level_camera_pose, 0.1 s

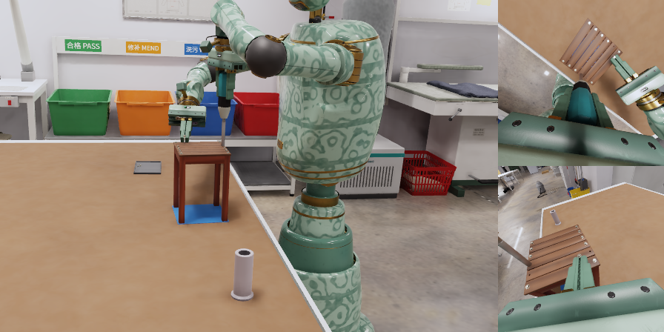R -168 374 1529, 3 49 -87, -100 -1 -4, 2. L -55 236 1500, 0 100 2, -63 -1 78, 34. Base. Camera 588, 1 28 96, 100 -5 0
R458593632503549413400499496002 L486559625500600502437499578034 B500500500

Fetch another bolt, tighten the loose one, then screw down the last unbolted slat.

R458594632503550413400500496000 L486559625500600501437500578000
